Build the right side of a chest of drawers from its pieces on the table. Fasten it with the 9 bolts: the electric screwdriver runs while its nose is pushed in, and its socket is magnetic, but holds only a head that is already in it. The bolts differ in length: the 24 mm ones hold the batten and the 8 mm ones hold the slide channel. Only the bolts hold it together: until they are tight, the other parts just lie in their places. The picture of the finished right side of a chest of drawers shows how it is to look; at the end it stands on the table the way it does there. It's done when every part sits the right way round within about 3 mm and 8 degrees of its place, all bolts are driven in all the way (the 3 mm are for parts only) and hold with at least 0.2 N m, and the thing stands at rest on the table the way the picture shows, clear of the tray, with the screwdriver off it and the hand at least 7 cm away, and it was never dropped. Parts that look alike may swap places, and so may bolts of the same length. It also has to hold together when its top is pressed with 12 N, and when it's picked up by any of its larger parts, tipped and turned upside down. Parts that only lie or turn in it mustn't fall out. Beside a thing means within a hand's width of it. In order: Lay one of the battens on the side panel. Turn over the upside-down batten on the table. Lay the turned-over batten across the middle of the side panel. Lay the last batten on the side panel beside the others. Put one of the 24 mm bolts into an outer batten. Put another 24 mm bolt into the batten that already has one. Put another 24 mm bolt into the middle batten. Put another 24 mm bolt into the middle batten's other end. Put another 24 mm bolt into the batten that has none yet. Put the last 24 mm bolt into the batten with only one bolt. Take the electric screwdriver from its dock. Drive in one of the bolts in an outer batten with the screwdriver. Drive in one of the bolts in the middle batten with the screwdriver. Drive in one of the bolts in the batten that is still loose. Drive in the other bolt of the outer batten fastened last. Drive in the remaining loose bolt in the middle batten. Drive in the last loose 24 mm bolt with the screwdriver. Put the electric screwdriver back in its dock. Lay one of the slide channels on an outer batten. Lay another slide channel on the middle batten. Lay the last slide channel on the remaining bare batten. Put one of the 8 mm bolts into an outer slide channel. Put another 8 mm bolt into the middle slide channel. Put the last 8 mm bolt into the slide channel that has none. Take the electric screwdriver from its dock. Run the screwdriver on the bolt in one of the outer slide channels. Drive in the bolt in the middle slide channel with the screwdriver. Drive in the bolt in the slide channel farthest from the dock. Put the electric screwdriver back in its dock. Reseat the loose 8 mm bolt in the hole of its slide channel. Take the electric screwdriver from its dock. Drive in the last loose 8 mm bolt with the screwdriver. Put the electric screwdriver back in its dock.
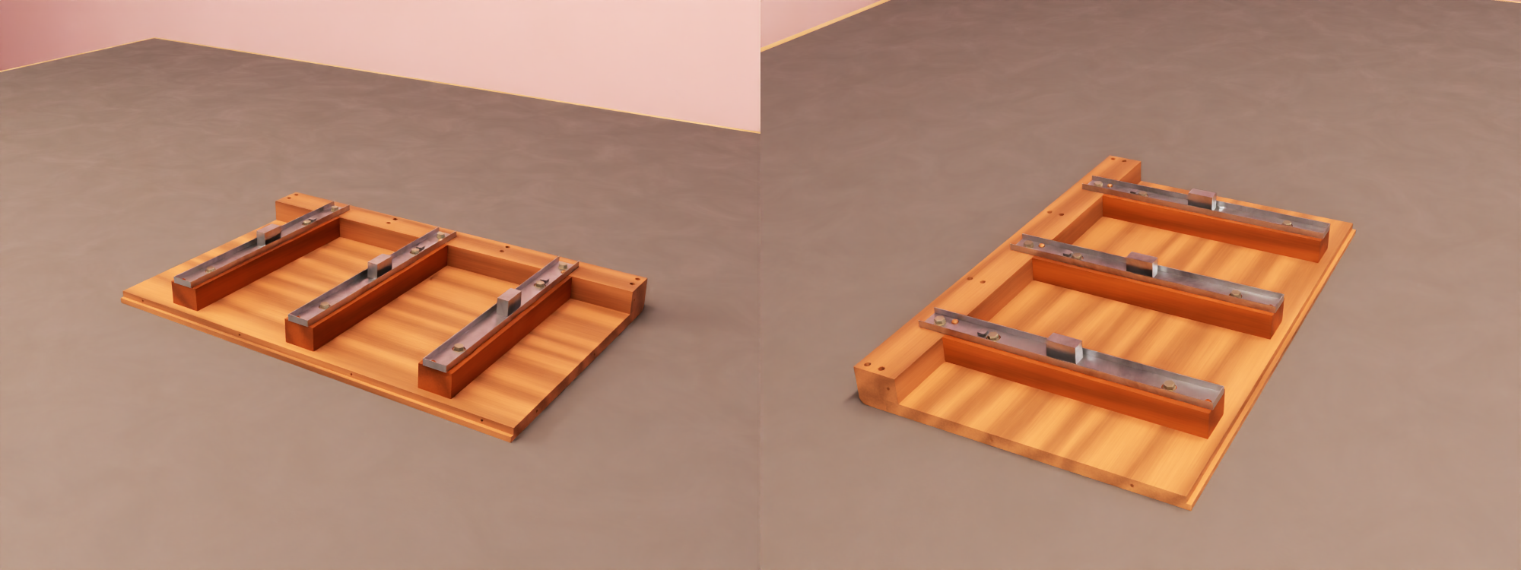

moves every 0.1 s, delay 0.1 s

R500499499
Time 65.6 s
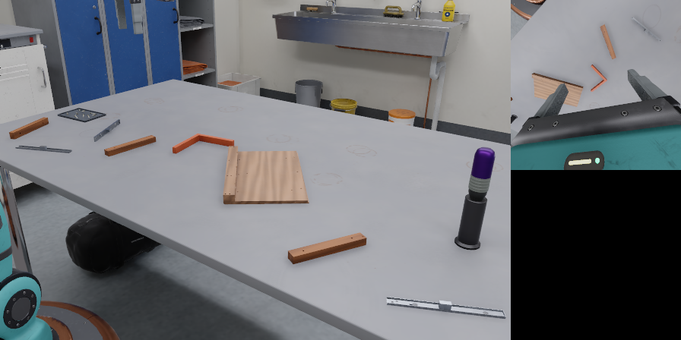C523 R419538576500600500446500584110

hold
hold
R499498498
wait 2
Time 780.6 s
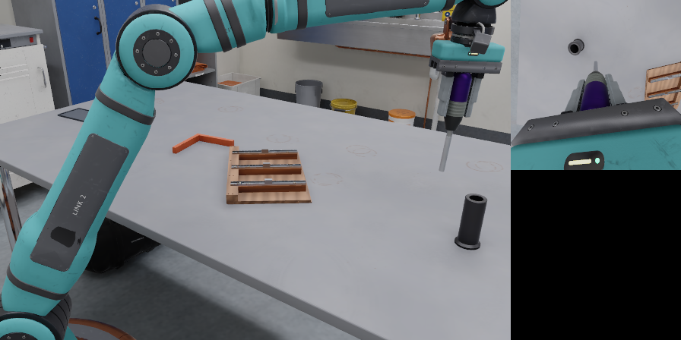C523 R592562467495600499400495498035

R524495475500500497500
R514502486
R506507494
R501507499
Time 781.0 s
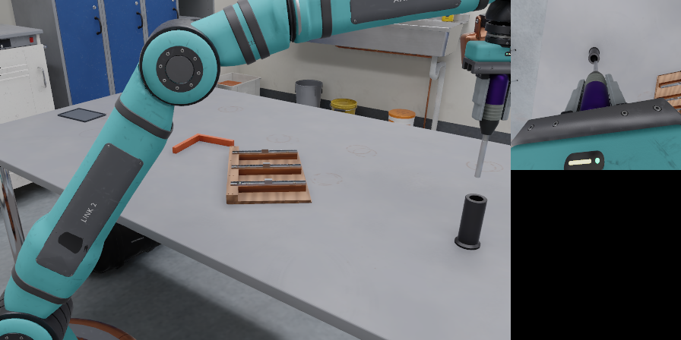C523 R604560455499600499400499498035

R500504500
hold
hold
hold
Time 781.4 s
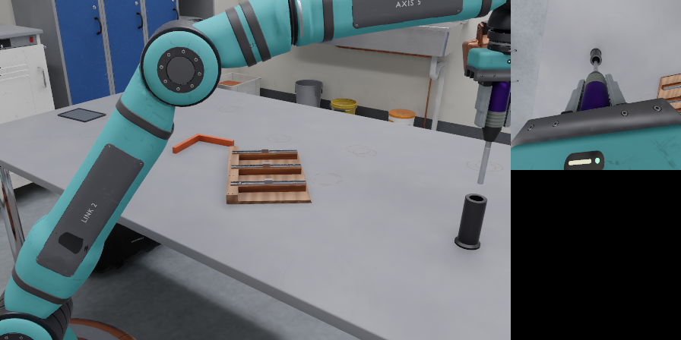C523 R605563455499600499400499498035

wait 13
R498500501500500499500
R498502501
R498507502
R498510502
R498515503
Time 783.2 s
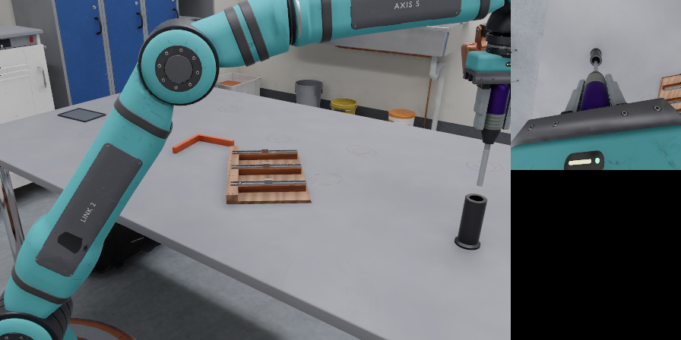C523 R605565455500600499400500498035

R498518502
R498523502
R498528501
R499532501
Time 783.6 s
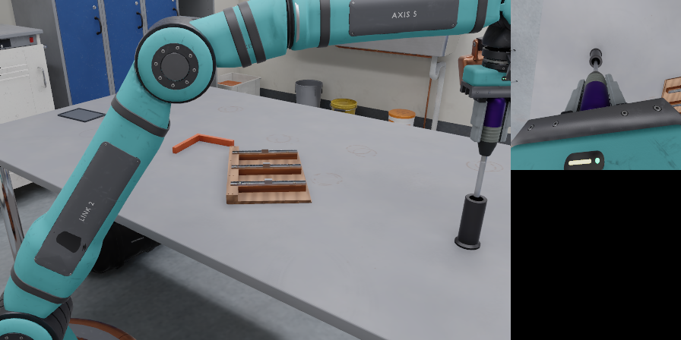C523 R605572455500600499400500498035

R499534500
R500534500
R499533500
R499529500
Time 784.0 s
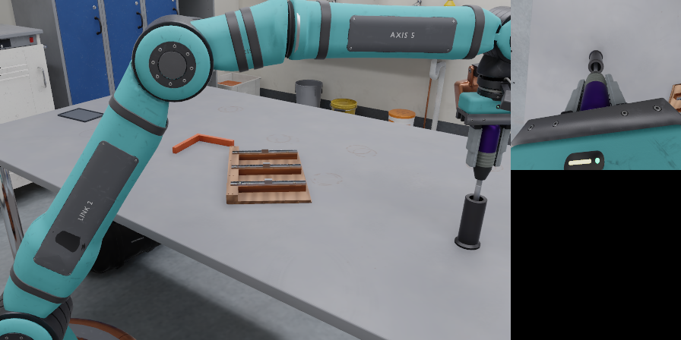C523 R605584456500600499400500498035

R499525500
R499517500
R499509500
hold
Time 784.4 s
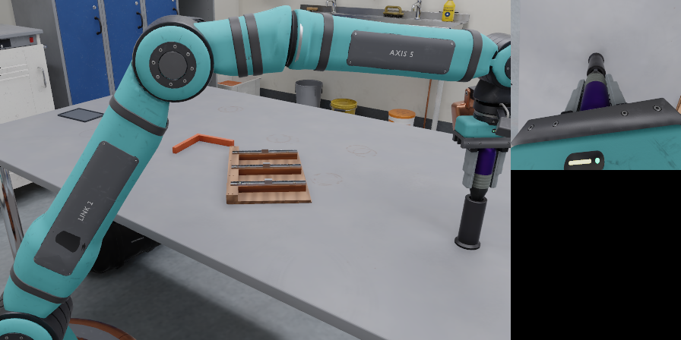C523 R605594455500600499400499498035

R500502501500500499527
R500501501
hold
hold
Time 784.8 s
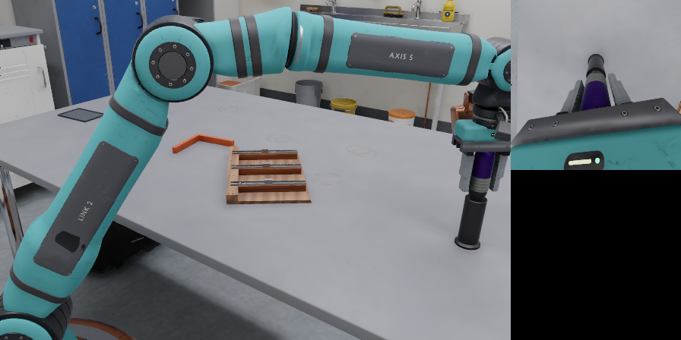C523 R605595455500600498400500498045

hold
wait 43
R499496500
R499491500
R499478500
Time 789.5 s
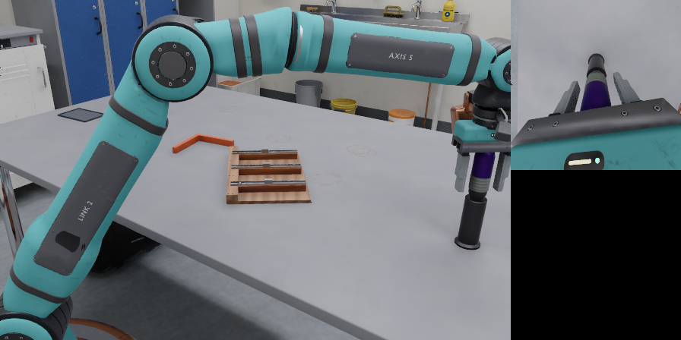C523 R605595455500600499400500498062

R498464501
R498452501
R499447501
R498447501
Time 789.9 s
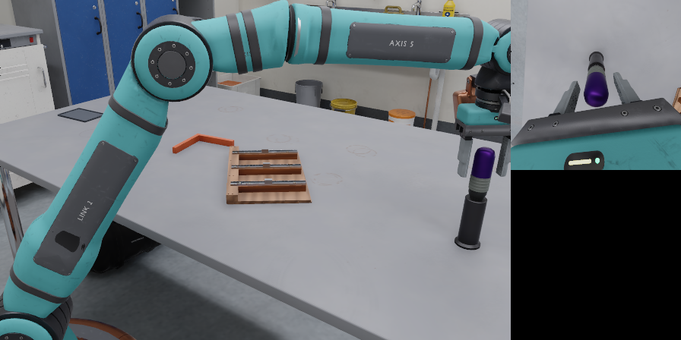C523 R605585456500600499400500498062

R496452502
R488466505
R478482510
R465500516
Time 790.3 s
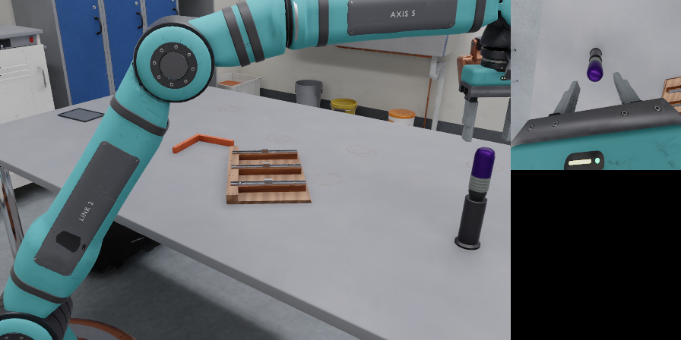C523 R604569456500600499400500498062

R454511522
R448516525
R446517527500500500468
R445517528
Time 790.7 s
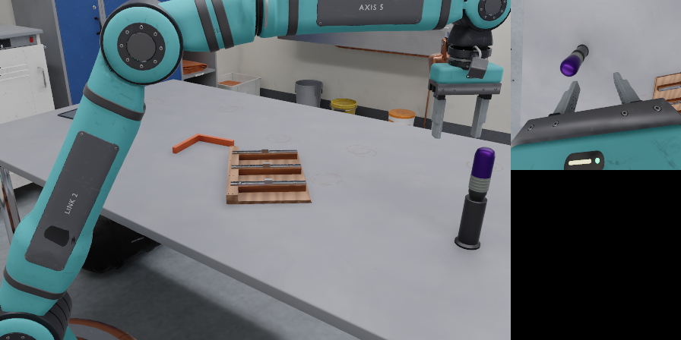C523 R590572463500600498400500498062

R445517528
R444517528
R444516528
R444516527
